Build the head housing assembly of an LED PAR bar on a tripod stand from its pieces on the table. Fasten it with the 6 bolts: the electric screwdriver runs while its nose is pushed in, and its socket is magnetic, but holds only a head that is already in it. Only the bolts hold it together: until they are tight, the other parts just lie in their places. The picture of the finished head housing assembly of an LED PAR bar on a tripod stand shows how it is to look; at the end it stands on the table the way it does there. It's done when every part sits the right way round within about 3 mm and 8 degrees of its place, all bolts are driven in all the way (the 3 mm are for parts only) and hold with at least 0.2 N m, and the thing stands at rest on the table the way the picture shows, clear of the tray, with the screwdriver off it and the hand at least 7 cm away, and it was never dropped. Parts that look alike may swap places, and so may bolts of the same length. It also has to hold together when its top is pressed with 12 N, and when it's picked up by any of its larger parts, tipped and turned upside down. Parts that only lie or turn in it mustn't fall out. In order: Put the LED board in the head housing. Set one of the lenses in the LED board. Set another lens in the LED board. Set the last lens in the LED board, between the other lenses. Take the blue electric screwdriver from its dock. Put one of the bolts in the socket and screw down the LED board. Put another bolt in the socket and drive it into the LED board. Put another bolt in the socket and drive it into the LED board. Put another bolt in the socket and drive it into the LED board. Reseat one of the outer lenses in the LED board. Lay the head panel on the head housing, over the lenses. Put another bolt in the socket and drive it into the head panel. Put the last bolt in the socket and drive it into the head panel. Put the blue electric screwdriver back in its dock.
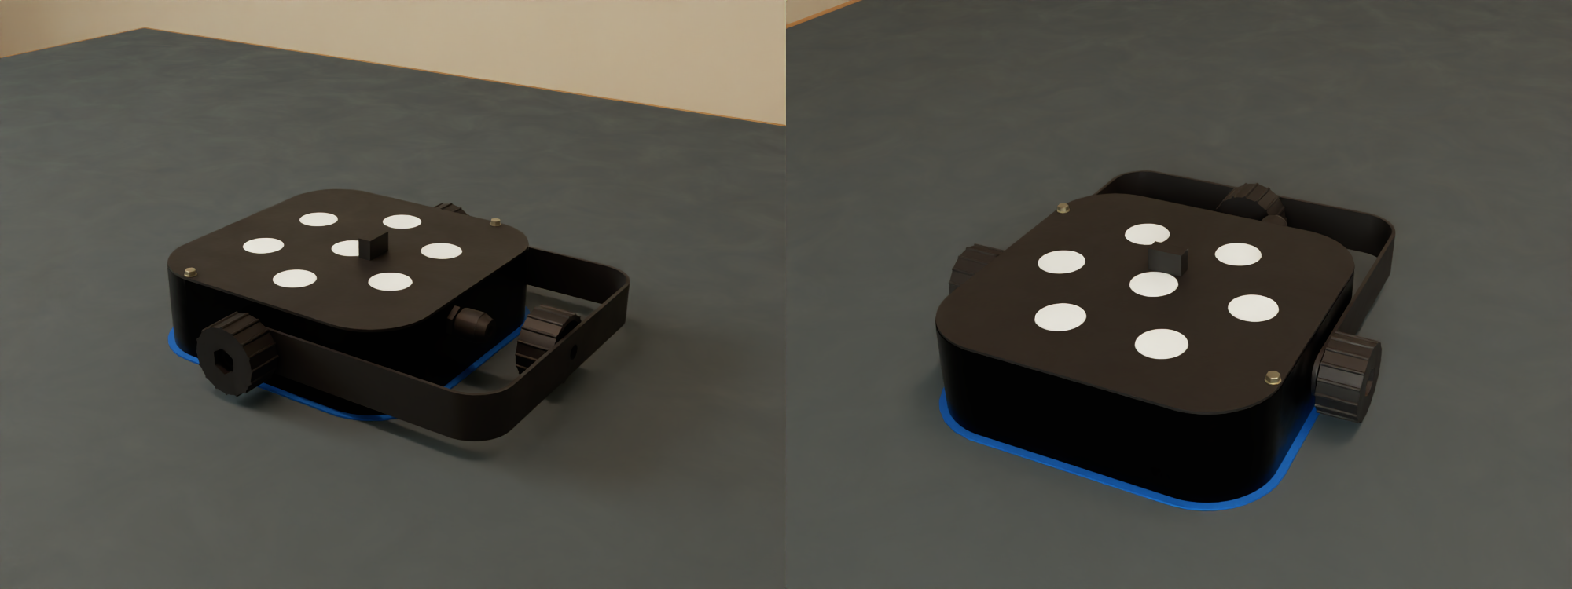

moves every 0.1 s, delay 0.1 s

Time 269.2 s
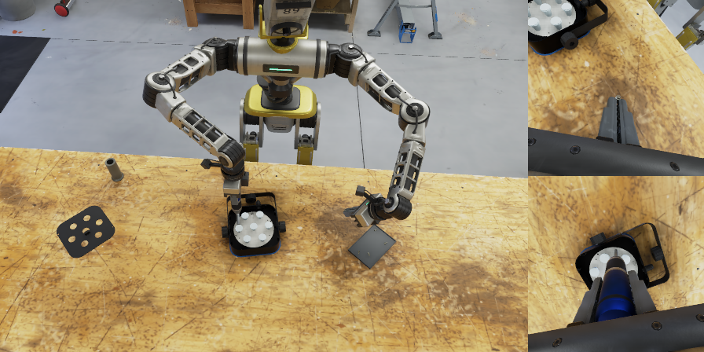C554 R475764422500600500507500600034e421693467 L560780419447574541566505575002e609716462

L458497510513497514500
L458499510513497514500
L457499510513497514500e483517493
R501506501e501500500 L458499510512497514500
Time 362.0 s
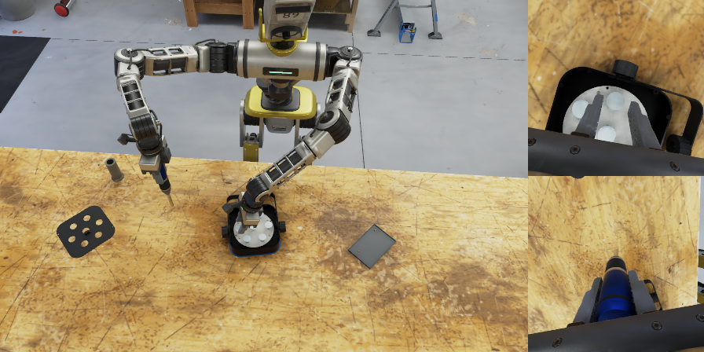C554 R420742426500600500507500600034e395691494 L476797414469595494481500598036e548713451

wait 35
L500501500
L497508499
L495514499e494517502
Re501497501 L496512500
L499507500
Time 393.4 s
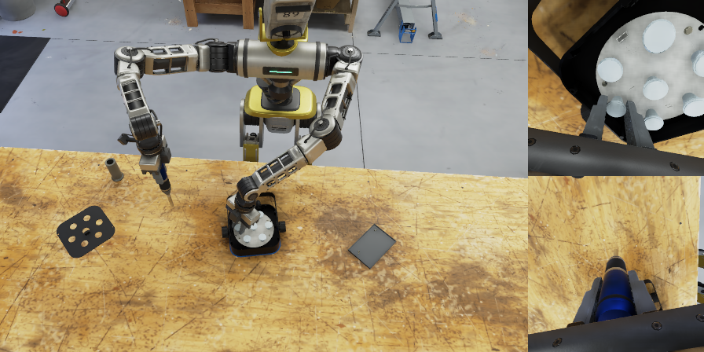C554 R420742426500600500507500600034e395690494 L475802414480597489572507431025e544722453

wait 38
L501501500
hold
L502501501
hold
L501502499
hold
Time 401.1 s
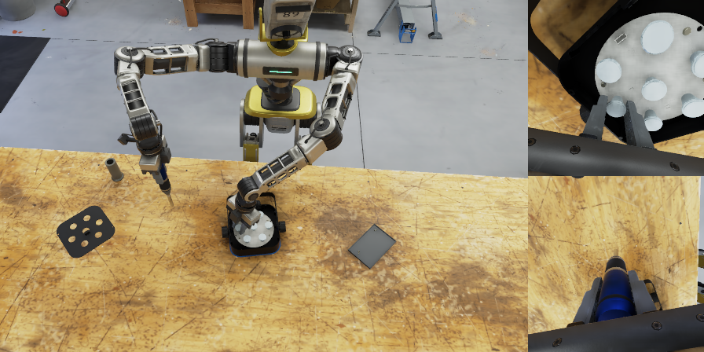C554 R420742426500600500507500600034e395690494 L475802414480597489572507431025e544722453

hold
hold
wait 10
L500502500500500500514
L500502500500500500508
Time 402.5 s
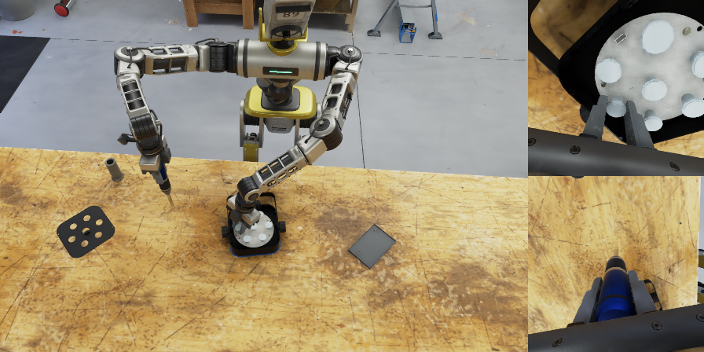C554 R420742426500600500507500600034e395690494 L475802414480597489572507431025e544722453

hold
hold
hold
L500494500
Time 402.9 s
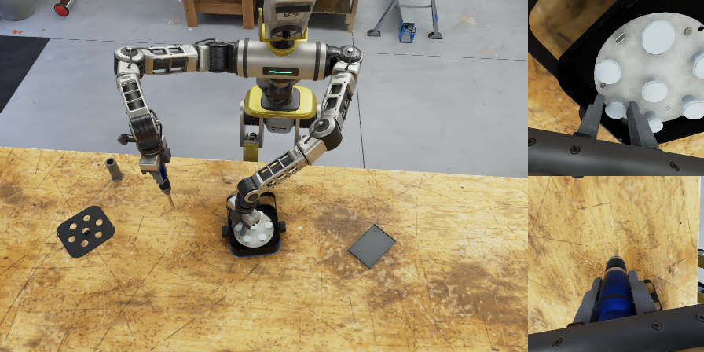C554 R420742426500600500507500600034e395690494 L475803414480597489572507431033e544722453

L500487500
L501479500
L501473500500500500518
L503468501
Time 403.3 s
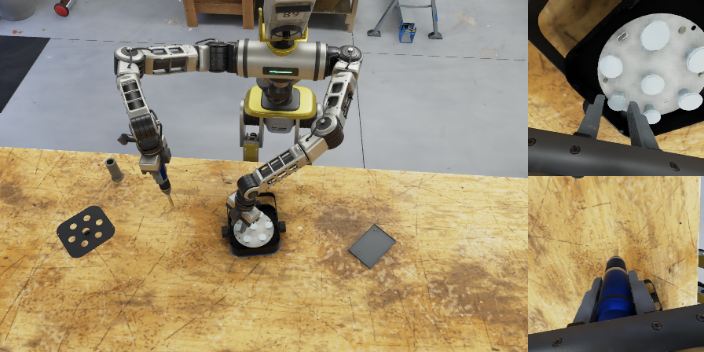C554 R420742426500600500507500600034e395690494 L475796414480597489572507431033e546717452

L505465502
L507471503e511477497
L507482504
L505492503
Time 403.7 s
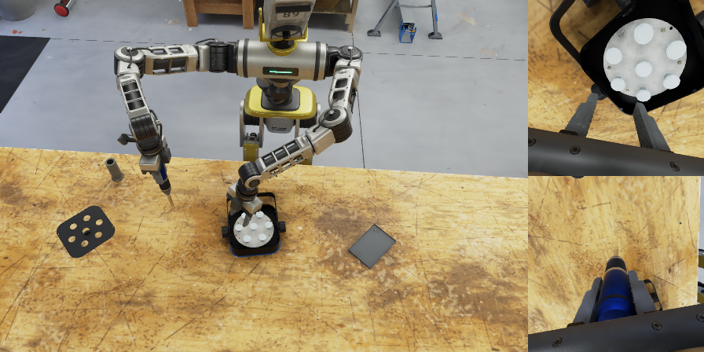C554 R420742426500600500507500600034e395690494 L477783415480597489572507431051e551708451

L502497501
hold
hold
hold
hold
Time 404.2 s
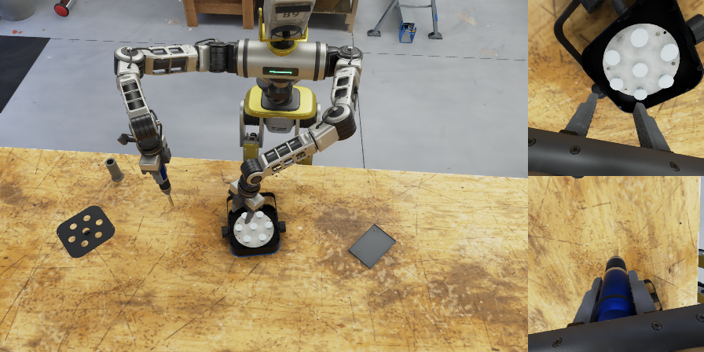C554 R420742426500600500507500600034e395690494 L478782415480597489572507431051e552707451

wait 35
B499500499
R498499502 L498500501500501500500 B496500492
R493498507500501500500 L492500503500502500500 B491500481
R485498514500504500500 L484499506500504500500 B484500467
R480498519500505500500 L478499509500505500500 B478501455
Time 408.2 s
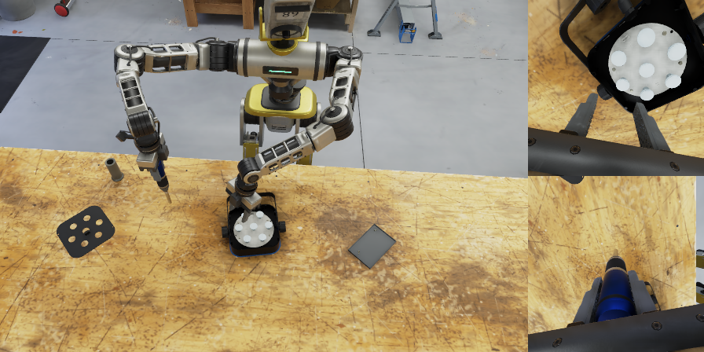C554 R414742434500600500512500599034e391691507 L471782420479597491567507427051e544708453

R480499521500505500500 L477499511500505500500 B472502445
R484498520500505500500 L479499511499505500500 B468502437
R487498519500504500500 L482499510499504500500 B466502430
R489498516500503500500 L485500510500503500500 B464502426
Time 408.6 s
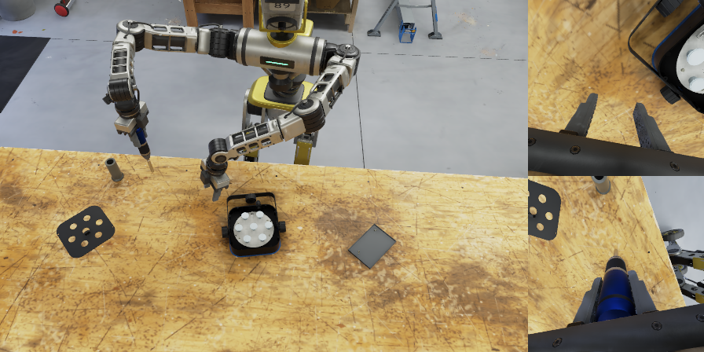C554 R392742474500600500537500593034e387694553 L444782446478597496547507412051e522711466

R493498512500503500500 L490500508500503500500 B463503425
R498498507 L495499505 B463503426
L500499500 B465503428
R502499497 L502500497 B468502433
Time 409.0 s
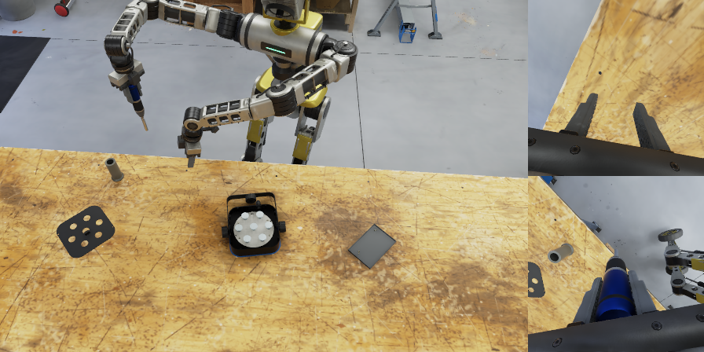C554 R381742524500600500559500580034e396695599 L425782483478597502523507403051e506712484

R503499491500499500500 L505500493500498500500 B472501441
R504498485500497500500 L508500489500497500500 B476501452
R505498480501496500500 L511500485500496501500 B481501463
R506499475501495500500 L513500482500495501500 B488500475
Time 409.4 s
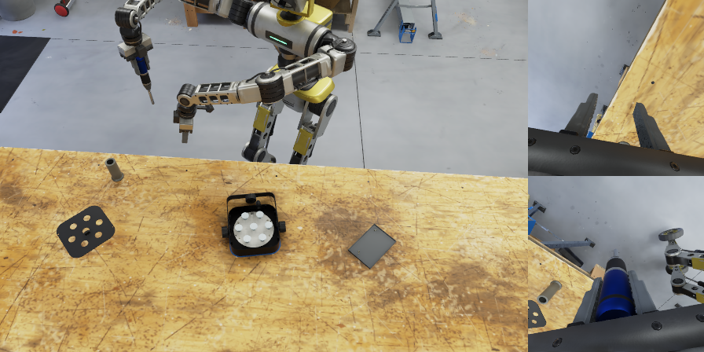C554 R383742553500600500570500571034e407694622 L421782507478597504510506401051e502710492

R505499472500495500500 L514500479500495500500 B495500487
R504500473500495500500 L513501480501495499500 B501500494
R504499480500496500500 L510501485 B507500490
R502498495500499501500 L503500496500499500500 B513500480
